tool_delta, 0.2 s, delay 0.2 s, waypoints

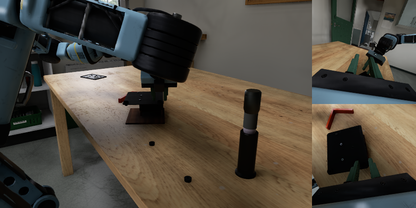R 6 256 863, 1 82 57, 100 0 -1, 27. L -52 115 988, 71 0 -70, -70 0 -71, 30. Base. Camera 356, -1 31 95, 100 2 0

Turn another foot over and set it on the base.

R492498475500501501500 L500500501500500500499 B500500500
